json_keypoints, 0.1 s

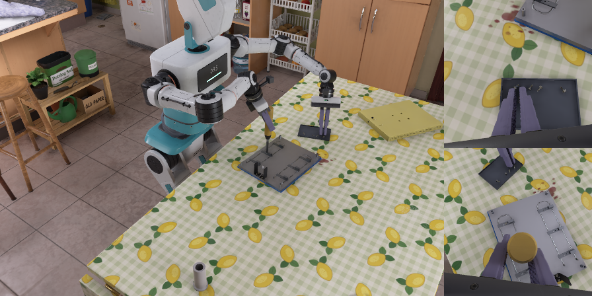R 372 80 164, 26 33 -91, 78 -62 -1, 31. L 510 354 21, 20 -37 -91, -89 -46 0, 8. Base. Camera 1045 -1211 1153, -46 65 -61, 82 57 -2
{"right": {"points": [341.7, 40.5, 273.2, 352.3, 96.2, 164.4, 392.3, 64.5, 164.0]}, "left": {"points": [486.3, 399.1, 130.1, 497.7, 348.0, 21.2, 522.5, 360.9, 21.3]}, "base": [0.0, 0.0, 0.000]}

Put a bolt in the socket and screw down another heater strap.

{"right": {"points": [341.7, 40.5, 270.2, 364.3, 86.7, 161.3, 380.3, 74.1, 161.1]}, "left": {"points": [486.3, 399.1, 128.6, 497.0, 347.8, 19.7, 522.7, 361.2, 19.7]}, "base": [-0.2, 0.0, 0.000]}
